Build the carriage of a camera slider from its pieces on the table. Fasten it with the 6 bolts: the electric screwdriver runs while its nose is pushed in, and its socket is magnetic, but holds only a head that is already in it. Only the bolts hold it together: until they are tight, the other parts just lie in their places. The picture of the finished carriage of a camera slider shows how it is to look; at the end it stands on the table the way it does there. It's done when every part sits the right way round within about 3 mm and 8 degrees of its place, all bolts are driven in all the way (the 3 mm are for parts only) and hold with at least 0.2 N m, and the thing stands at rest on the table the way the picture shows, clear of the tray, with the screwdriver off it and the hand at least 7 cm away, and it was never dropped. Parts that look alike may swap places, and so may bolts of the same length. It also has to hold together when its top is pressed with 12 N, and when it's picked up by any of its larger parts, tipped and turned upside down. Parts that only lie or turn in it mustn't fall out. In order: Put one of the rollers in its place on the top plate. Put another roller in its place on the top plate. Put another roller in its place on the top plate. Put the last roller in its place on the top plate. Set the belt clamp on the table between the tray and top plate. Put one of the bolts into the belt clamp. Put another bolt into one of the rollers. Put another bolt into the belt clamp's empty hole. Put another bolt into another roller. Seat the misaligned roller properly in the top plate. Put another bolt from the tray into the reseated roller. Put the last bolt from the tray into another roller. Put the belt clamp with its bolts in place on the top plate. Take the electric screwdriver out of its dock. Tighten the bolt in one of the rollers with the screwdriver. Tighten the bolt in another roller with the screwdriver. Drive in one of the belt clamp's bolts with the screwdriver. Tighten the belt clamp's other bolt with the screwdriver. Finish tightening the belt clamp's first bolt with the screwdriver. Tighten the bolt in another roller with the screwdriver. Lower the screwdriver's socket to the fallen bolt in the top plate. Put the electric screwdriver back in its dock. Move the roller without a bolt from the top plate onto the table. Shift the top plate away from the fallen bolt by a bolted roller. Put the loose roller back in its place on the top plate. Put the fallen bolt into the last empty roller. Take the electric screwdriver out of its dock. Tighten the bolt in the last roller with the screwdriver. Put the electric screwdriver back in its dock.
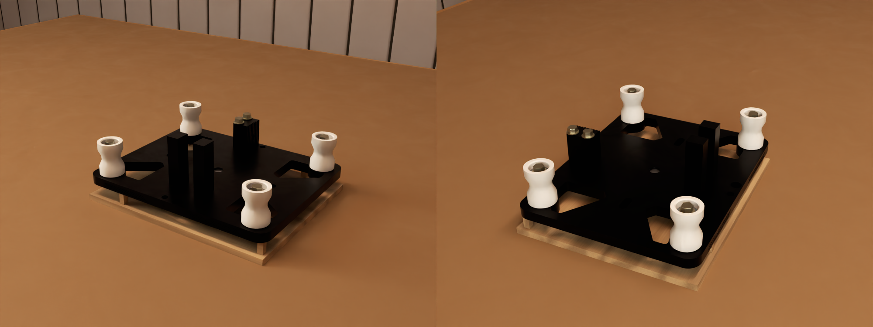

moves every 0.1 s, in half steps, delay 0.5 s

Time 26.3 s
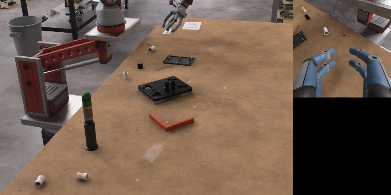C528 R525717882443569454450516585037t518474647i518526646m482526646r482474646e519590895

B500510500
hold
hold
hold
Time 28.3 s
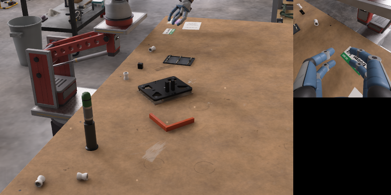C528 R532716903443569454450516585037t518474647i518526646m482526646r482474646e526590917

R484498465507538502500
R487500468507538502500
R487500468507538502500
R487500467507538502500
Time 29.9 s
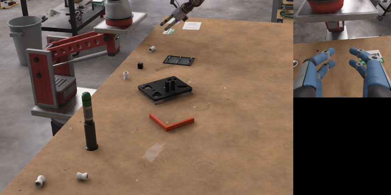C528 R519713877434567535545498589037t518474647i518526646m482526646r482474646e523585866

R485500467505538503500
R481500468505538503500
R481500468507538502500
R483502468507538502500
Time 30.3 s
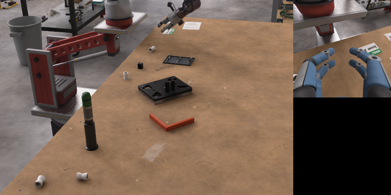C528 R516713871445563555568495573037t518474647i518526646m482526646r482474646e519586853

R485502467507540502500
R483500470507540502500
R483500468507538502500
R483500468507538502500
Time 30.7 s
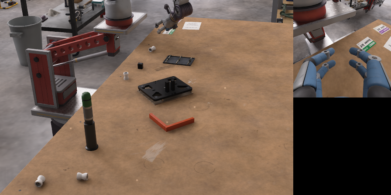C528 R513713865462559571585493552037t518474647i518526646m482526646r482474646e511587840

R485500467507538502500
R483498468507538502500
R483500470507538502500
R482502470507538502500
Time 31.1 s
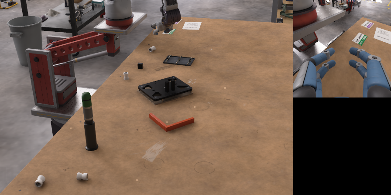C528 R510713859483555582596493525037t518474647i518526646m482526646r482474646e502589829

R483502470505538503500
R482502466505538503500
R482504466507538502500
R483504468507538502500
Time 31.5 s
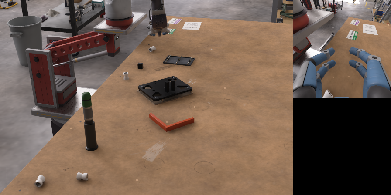C528 R507713852506551586600493497037t518474647i518526646m482526646r482474646e491590819

R483504470507540502500
R483506468507540502500
R479514463507536502500
R476520460505532503500
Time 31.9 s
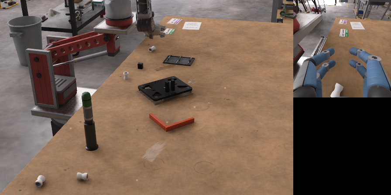C528 R504713845528547584595496470037t518474647i518526646m482526646r482474646e479592812

R482528466503524501500
R489536479
R497530491
R499512498500500500500
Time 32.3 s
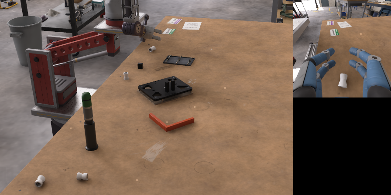C528 R501715838550543575584499445037t518474647i518526646m482526646r482474646e467595806

hold
R500500500
hold
hold
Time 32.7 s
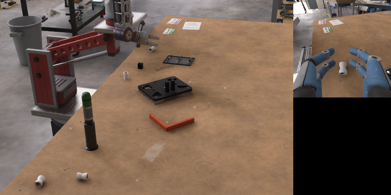C528 R499721833557543570577500437037t518474647i518526646m482526646r482474646e461601801

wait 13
R498504501
R497514499
R497524499
R499528498
R502524499500502500500
hold
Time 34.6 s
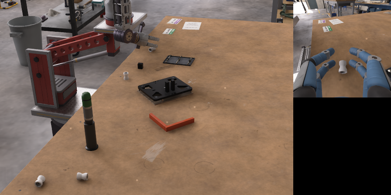C528 R499722833557543570577500437037t518474647i518526646m482526646r482474646e461601801

hold
R500500500t500501499
Rt500505499i500497500m500497500r500503500
Rt500508500i500493501m500493501r500507501
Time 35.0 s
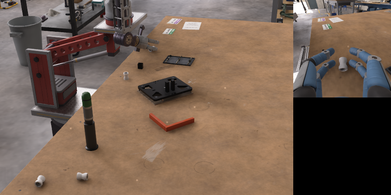C528 R499727833558542570577500436037t518474647i518526646m482526646r482474646e461606798

Rt500510500i500490500m500490500r500510500
Rt500501500i500498500m500498500r500502500
Rt500505498i500492497m500492497r500508497
Rt500508497i500487495m500487495r500513495
Rt500511497i500484495m500484495r500516495
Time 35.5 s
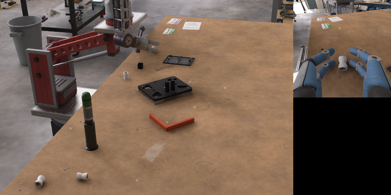C528 R499727833558543570577500436033t518476646i518525646m482525646r482475646e461606798

hold
Ri500495499m500488496r500512496
hold
hold
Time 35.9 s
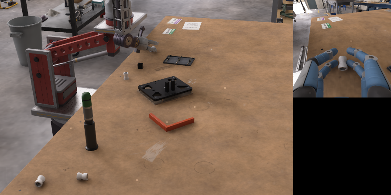C528 R499727833558543570577500436018t518483645i518517645m482518645r482482645e461606798

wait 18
R500496500
R499480498
R502462493
R507448470493498504500
R512444447484496510500
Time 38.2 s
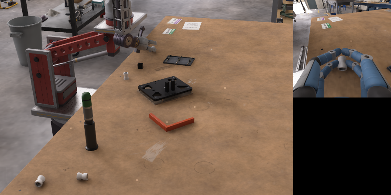C528 R499727833558543570577500436000t518491643i518506642m482515645r482485645e461606798

R518454435475494515500
R522470434470494517500
R524484433468492517500
R525488430467492520500
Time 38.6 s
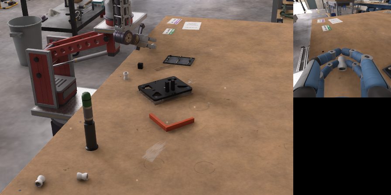C528 R499721830557544569577500436000t518491643i518506642m482515645r482485645e461600802

R526492428467494520500
R524494427467494520500
R521498425467494520500
R519500426465494520500
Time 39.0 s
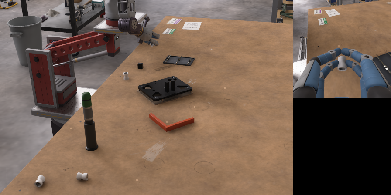C528 R503714816548563561580497440000t518491643i518506642m482515645r482485645e466587813

R519498424464494518500
R519500424467492520500
R521500423467492520500
R521502425465492520500
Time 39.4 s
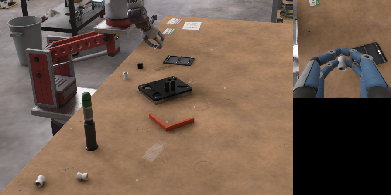C528 R508713801535582545584495445000t518491643i518506642m482515645r482485645e471582820

R520502428465494520500
R520502428467494520500
R522500427467494520500
R524498427465494520500
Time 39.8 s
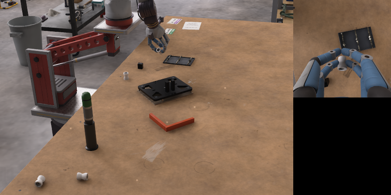C528 R511714784521594525587494451000t518491643i518506642m482515645r482485645e476581823

R521500425465492520500
R519502424465492520500
R516506423465494520500
R520506422465494520500
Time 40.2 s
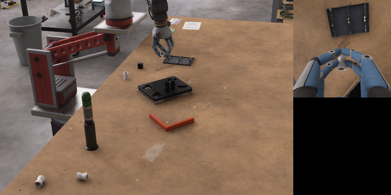C528 R515714768507600503590495457000t518491643i518506642m482515645r482485645e482582824

R519512420470494517500
R520518422475494515500
R514524434484496510500
R509530453491498505500
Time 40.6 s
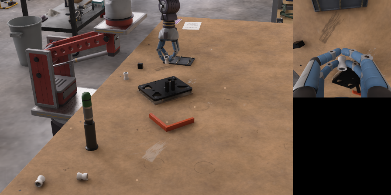C528 R519714752493597478593498463000t518491643i518506642m482515645r482485645e489586823

R500530475
R497530492
R498518501
hold
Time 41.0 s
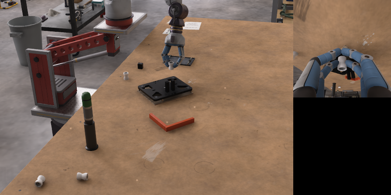C528 R523717736485591462594501466000t518491643i518506642m482515645r482485645e495595818

hold
hold
hold
hold
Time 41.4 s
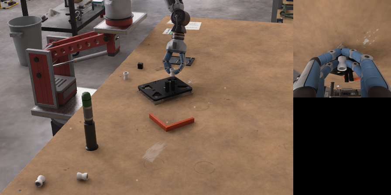C528 R523723732485591460594501466000t518491643i518506642m482515645r482485645e497600814

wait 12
R500502500
R501506497
R501510497
R499512498
R500508500
R500504500
R500502500
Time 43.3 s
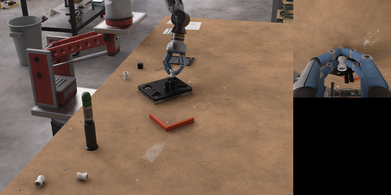C528 R523723732485591460594501467000t518491643i518506642m482515645r482485645e497600814

hold
hold
hold
hold
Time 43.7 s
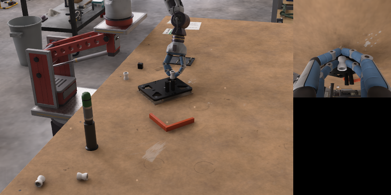C528 R523725732485591460594501467000t518491643i518506642m482515645r482485645e497601814

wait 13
R499500503
hold
hold
hold
hold
hold
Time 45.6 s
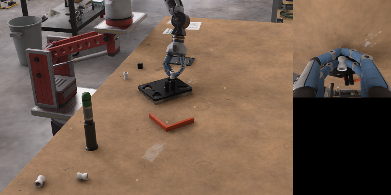C528 R523725732485590460594501467000t518491643i518506642m482515645r482485645e497601814

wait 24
Rt500499500i500500499m500490496r500510496
Rt500493502i500508502m500498499r500503499
Rt500486503i500517504m500507501r500493501
Rt500484503i500520505m500511502r500489502
Ri500515503m500512501r500488501
Rm500507501r500493501
hold
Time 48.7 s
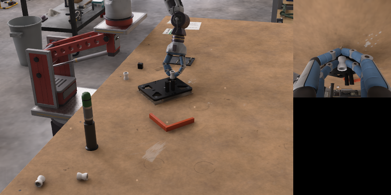C528 R523725732485591460594501467001t518490644i518507642m482515645r482484645e497601814

hold
R500494500
R500478500
R500458500
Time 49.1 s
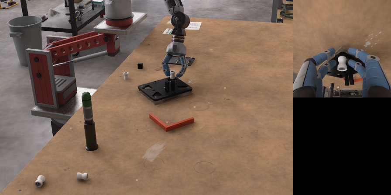C528 R523725732485591460594501467035t518474647i518525647m482526647r482473647e497601814

R501440497
R499432498
R497428499
R496432501
R499440503
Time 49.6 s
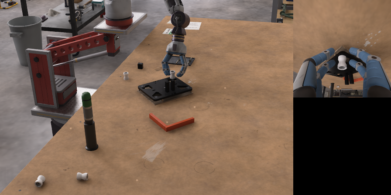C528 R523722732485591460594501467036t518474647i518526647m482527647r482473647e496598815

R501456502
hold
R500494500
hold
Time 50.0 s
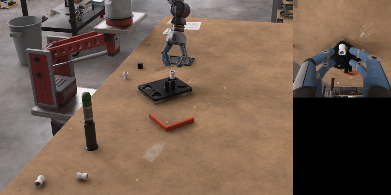C528 R523708732485590460594501467036t518474647i518526647m482527647r482473647e493591820

R500500500
hold
hold
hold
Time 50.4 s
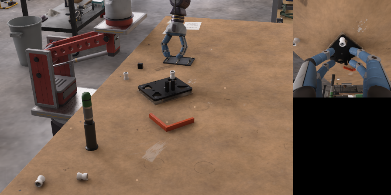C528 R523701732485590460594501467036t518474647i518526647m482527647r482473647e492588822

B500498500
B500494500
B500489500
B500483500
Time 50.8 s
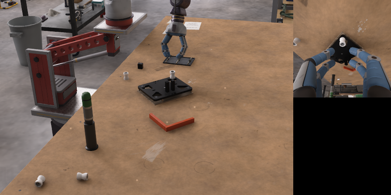C528 R523700732485590460594501467036t518474647i518526647m482527647r482473647e492588822

B501477501
B501471501
B500466501
B501462500
B501457501
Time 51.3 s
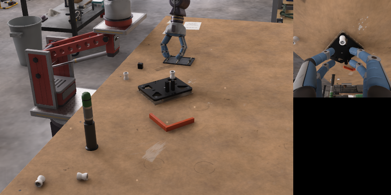C528 R522700729485590460594501467036t518474647i518526647m482527647r482473647e491588818

B501452501
B501448501
B501444501
B501440501
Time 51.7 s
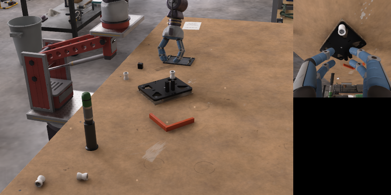C528 R518700716485590460594501467036t518474647i518526647m482527647r482473647e487588806

B501436501
B501433501
B502431501
B501428501
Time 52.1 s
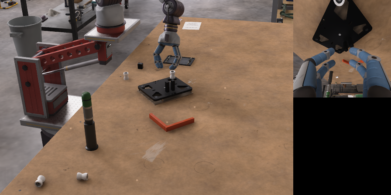C528 R512700697485590460594501467036t518474647i518526647m482527647r482473647e480588786

B501426502
B501424502
B501423502
B501422501
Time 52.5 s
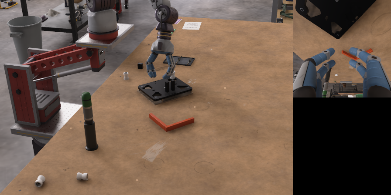C528 R504701671485590460594501467036t518474647i518526647m482527647r482473647e472588760

B501422501
B500422501
B501422502
B501422502
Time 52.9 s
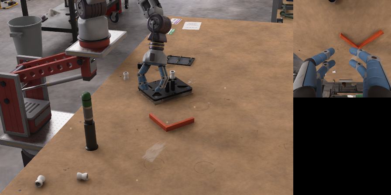C528 R495700642485590460595501468036t518474647i518526647m482527647r482473647e463588731

B500423501
B500425501
B501427501
B500430502
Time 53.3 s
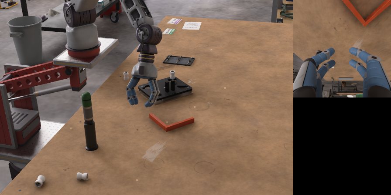C528 R486700612485590460595501468036t518474647i518526647m482527647r482473647e453588701

B500433501
B500436501
B500439501
B500442501
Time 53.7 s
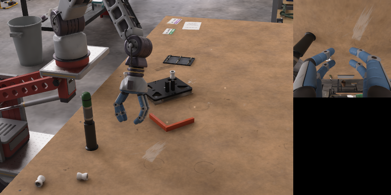C528 R477700583486591460595501468036t518474647i518526647m482527647r482473647e444588672

B500446501
B500450501
B500455501
B500460501
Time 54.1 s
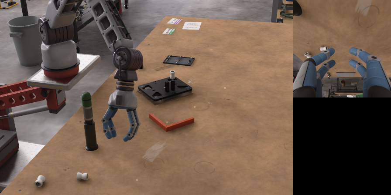C528 R469700558486591460595501469036t518474647i518526647m482527647r482473647e436588647

B500466501
B500471500
B500476500
B500481500
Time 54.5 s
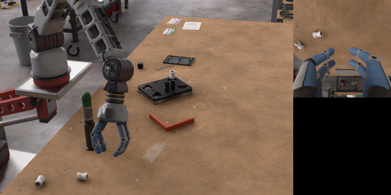C528 R463701538486591460595501469036t518474647i518526647m482527647r482473647e429588627

B500486501
B500492500
hold
hold
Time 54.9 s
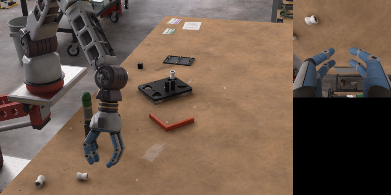C528 R459701526486591460595501469036t518474647i518526647m482527647r482473647e426588615

hold
hold
hold
hold
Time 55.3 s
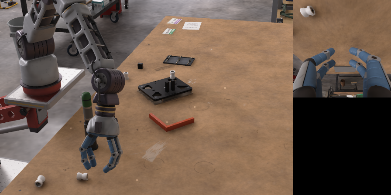C528 R458701522486591460595501469036t518474647i518526647m482527647r482473647e424588611

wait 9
R494496502
R485490507
R466488512496500501500
R443494519490498501500
R428502524484496503500
R429504528480494504500
R437506527480494504500
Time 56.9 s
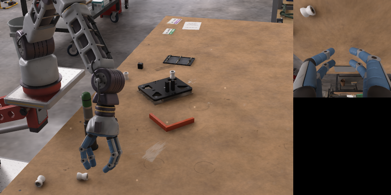C528 R457700523486590460595501469036t518474647i518526647m482527647r482473647e424587612

R446506527482494504500
R449510525485496505500
R453508522485496505500
R453508522484496503500
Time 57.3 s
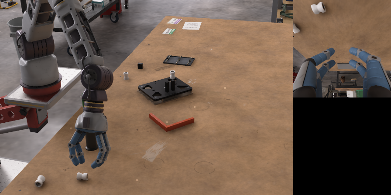C528 R445699527485587452596500471036t518474647i518526647m482527647r482473647e418580617

R450506521484496503500
R448508522484496503500
R443508524482494504500
R436510528480494504500
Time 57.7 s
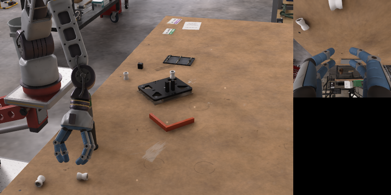C528 R434700532485580442597500475036t518474647i518526647m482527647r482473647e414576620

R428512531477494506500
R427522529477494506500
R434532524480494504500
R451538519486496503500
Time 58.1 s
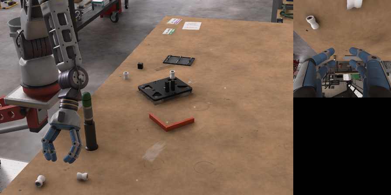C528 R424702536485573433598499478036t518474647i518526647m482527647r482473647e410574620

R470540512
R485534507
R494520502500500500500
hold
